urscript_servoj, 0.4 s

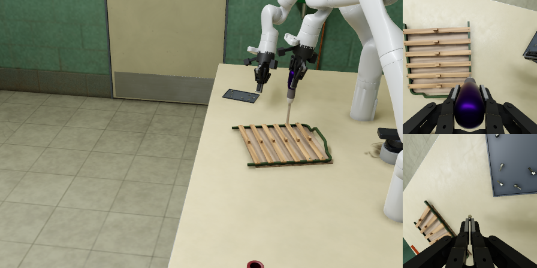R joints -18 36 5 109 -42 49 27, 493 -351 95, 11 45 -89, -44 -78 -44, 2. L joints 62 41 -2 67 14 70 -81, 376 -170 207, 20 5 -98, 23 -97 0, 36. Camera 543 1535 884, 9 -87 -48, -99 -12 3
servoj([-0.3144, 0.6317, 0.0957, 1.8952, -0.7349, 0.8483, 0.4740]) # right
rq_move(249) # right
servoj([1.0865, 0.7132, -0.0412, 1.1642, 0.2393, 1.2284, -1.4209]) # left
rq_move(147) # left

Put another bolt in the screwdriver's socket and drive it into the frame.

servoj([-0.3860, 0.6388, 0.0032, 1.8993, -0.7010, 0.8627, 0.7499]) # right
rq_move(255) # right
servoj([1.0869, 0.7136, -0.0410, 1.1633, 0.2395, 1.2293, -1.4210]) # left
rq_move(255) # left
